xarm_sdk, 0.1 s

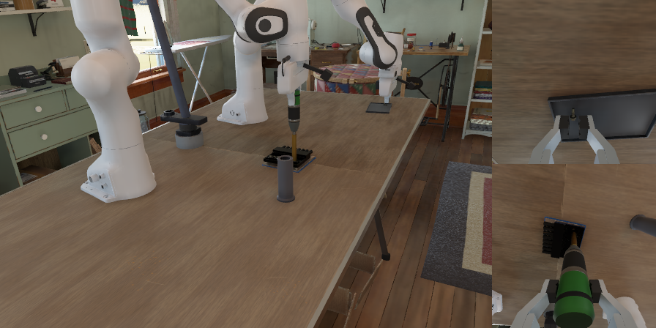R 434 -42 974, 3 0 -100, 14 -99 1, 35. L 549 730 792, 0 0 -100, 1 -100 0, 11. Camera 875 -1063 1251, -47 79 -39, 87 49 -6
right.set_servo_cartesian([433.8, -42.2, 973.6, 179.6, -1.4, 8.2])
right.set_gripper_position(368)
left.set_servo_cartesian([549.0, 729.6, 792.2, 179.8, 0.3, 0.8])
left.set_gripper_position(113)

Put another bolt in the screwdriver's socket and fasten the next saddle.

right.set_servo_cartesian([433.3, -42.2, 974.4, 179.9, -1.5, 8.2])
right.set_gripper_position(267)
